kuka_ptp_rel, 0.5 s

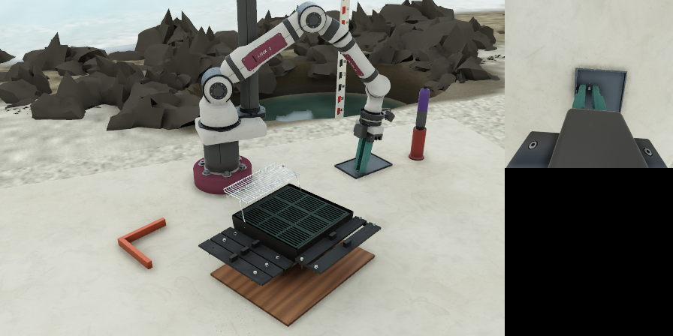R joints -80 50 92 -21 55 145, 90 397 16, 5 -17 -98, -97 -25 0, 12. Camera 1349 -300 773, -85 24 -47, 29 96 -3

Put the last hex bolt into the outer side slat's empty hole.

PTP_REL {A1 0.10, A2 0.09, A3 -0.05, A4 0.05, A5 0.03, A6 -0.19}
GRIP(3.4)
